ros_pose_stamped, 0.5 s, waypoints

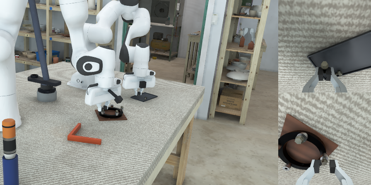R 372 -72 52, 0 0 -100, -30 -95 0, 20. L 402 309 33, 0 0 -100, 64 77 0, 5. Camera 952 -1217 528, -32 90 -29, 93 36 9
right_pose: {position: {x: 0.3723, y: -0.0720, z: 0.0524}, orientation: {x: -0.989, y: 0.151, z: 0.000, w: 0.001}}
right_gripper: {position: 0.0202}
left_pose: {position: {x: 0.4019, y: 0.3085, z: 0.0333}, orientation: {x: 0.340, y: 0.940, z: -0.001, w: 0.000}}
left_gripper: {position: 0.0050}

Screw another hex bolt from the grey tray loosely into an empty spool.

right_pose: {position: {x: 0.3929, y: -0.0589, z: 0.0968}, orientation: {x: -0.998, y: 0.020, z: 0.000, w: 0.051}}
right_gripper: {position: 0.0242}
left_pose: {position: {x: 0.4211, y: 0.2679, z: 0.1012}, orientation: {x: 0.134, y: 0.989, z: -0.065, w: 0.011}}
left_gripper: {position: 0.0061}
